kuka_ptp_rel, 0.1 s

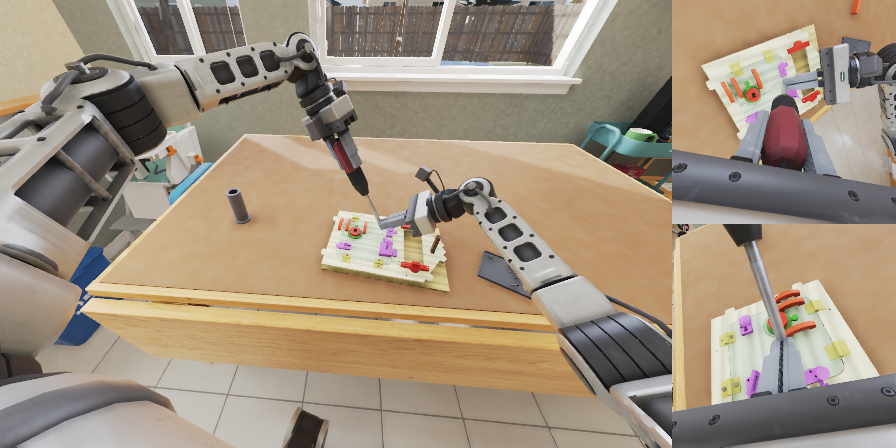R joints 56 7 -44 54 -93 71 -64, 562 55 75, 0 81 -59, 100 -2 -3, 2. L joints 100 35 -93 64 -58 82 3, 562 154 228, 0 -50 -87, -43 -78 45, 34. Torso joints 338. Base. Head 20 42. Camera 119 28 457, 70 25 -67, 34 -94 0

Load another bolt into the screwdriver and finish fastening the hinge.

R: GRIP(0.0)
L: PTP_REL {A1 0.12, A2 0.15, A3 0.04, A4 0.06, A5 0.03, A6 0.16, A7 -0.01}
L: GRIP(0.4)
